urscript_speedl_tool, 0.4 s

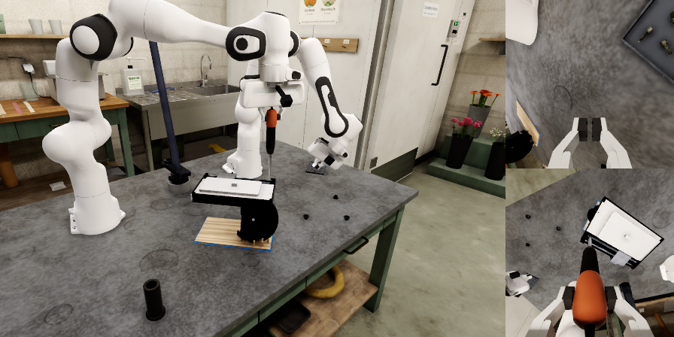R 62 229 914, 1 100 0, -93 1 -36, 34. L 319 571 1330, -58 81 0, 78 56 29, 5. Camera 649, 1 41 91, 100 -2 0

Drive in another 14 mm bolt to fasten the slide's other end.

speedl(in_tool([0.000, 0.000, 0.000, 0.00, 0.00, 0.00]), a=5) # right
rq_move(178) # right
speedl(in_tool([0.086, 0.080, -0.009, -0.63, -0.02, 0.78]), a=5) # left
rq_move(231) # left
